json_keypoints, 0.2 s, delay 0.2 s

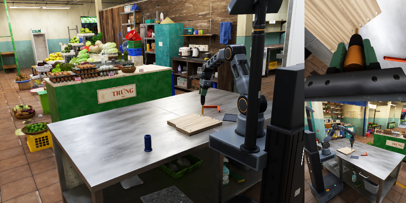R 548 -112 965, 9 18 -98, 91 -42 0, 32. Base. Camera -700 1111 1415, 81 -51 -28, -54 -84 -4
{"arm": {"points": [537.8, -133.6, 1082.9, 524.3, -100.9, 965.3, 571.7, -122.8, 965.3]}, "base": [0.0, 0.0, 0.000]}

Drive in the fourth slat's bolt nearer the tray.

{"arm": {"points": [515.2, -139.7, 1084.8, 516.1, -113.7, 967.2, 534.3, -122.2, 967.2]}}
